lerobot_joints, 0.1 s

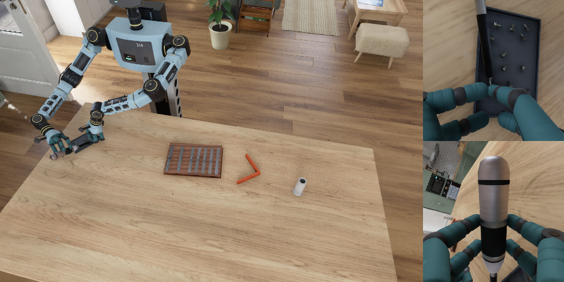R joints 36 33 -23 49 114 -66 60, 623 -238 68, 44 84 -32, 27 -47 -84, 26, tips 19 -21 131, 19 21 130, -19 21 130, -19 -21 130. L joints 70 -8 -97 60 72 -51 132, 483 -186 17, 17 -39 -90, -51 -82 26, 0, tips 1 0 133, 19 -13 105, -19 -13 106, -19 13 106. Torso joints 660. Base. Camera 1275 683 1166, -62 -15 -77, -23 97 -1
{"right_j1.pos": 36.0, "right_j2.pos": 32.6, "right_j3.pos": -23.5, "right_j4.pos": 49.3, "right_j5.pos": 113.7, "right_j6.pos": -65.6, "right_j7.pos": 60.0, "right_grip.pos": 23, "right_thumb_x.pos": 18.6, "right_thumb_y.pos": -20.7, "right_thumb_z.pos": 130.6, "right_index_x.pos": 18.6, "right_index_y.pos": 21.1, "right_index_z.pos": 130.3, "right_middle_x.pos": -18.6, "right_middle_y.pos": 20.7, "right_middle_z.pos": 130.2, "right_ring_x.pos": -18.6, "right_ring_y.pos": -20.9, "right_ring_z.pos": 130.1, "left_j1.pos": 70.0, "left_j2.pos": -8.0, "left_j3.pos": -96.8, "left_j4.pos": 59.6, "left_j5.pos": 72.5, "left_j6.pos": -51.4, "left_j7.pos": 132.1, "left_grip.pos": 0, "left_thumb_x.pos": 1.3, "left_thumb_y.pos": -0.4, "left_thumb_z.pos": 132.6, "left_index_x.pos": 18.6, "left_index_y.pos": -12.8, "left_index_z.pos": 105.3, "left_middle_x.pos": -18.6, "left_middle_y.pos": -12.6, "left_middle_z.pos": 105.8, "left_ring_x.pos": -18.6, "left_ring_y.pos": 12.7, "left_ring_z.pos": 105.9, "t1.pos": 660.5, "forward.pos": 0.0, "left.pos": 0.0, "turn_left.pos": 0.0}

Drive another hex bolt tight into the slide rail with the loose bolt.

{"right_j1.pos": 35.0, "right_j2.pos": 33.0, "right_j3.pos": -23.2, "right_j4.pos": 50.9, "right_j5.pos": 113.7, "right_j6.pos": -65.1, "right_j7.pos": 60.3, "right_grip.pos": 10, "right_thumb_x.pos": 18.4, "right_thumb_y.pos": -1.0, "right_thumb_z.pos": 122.7, "right_index_x.pos": 19.6, "right_index_y.pos": -9.9, "right_index_z.pos": 114.3, "right_middle_x.pos": -17.6, "right_middle_y.pos": -11.2, "right_middle_z.pos": 114.2, "right_ring_x.pos": -17.6, "right_ring_y.pos": 10.2, "right_ring_z.pos": 114.2, "left_j1.pos": 69.7, "left_j2.pos": -8.3, "left_j3.pos": -96.9, "left_j4.pos": 58.9, "left_j5.pos": 72.6, "left_j6.pos": -51.5, "left_j7.pos": 131.7, "left_grip.pos": 0, "left_thumb_x.pos": 0.3, "left_thumb_y.pos": -0.4, "left_thumb_z.pos": 131.6, "left_index_x.pos": 18.6, "left_index_y.pos": -12.9, "left_index_z.pos": 105.2, "left_middle_x.pos": -18.6, "left_middle_y.pos": -12.7, "left_middle_z.pos": 105.8, "left_ring_x.pos": -18.6, "left_ring_y.pos": 12.9, "left_ring_z.pos": 105.9, "t1.pos": 660.1, "forward.pos": 0.0, "left.pos": -0.1, "turn_left.pos": 0.0}
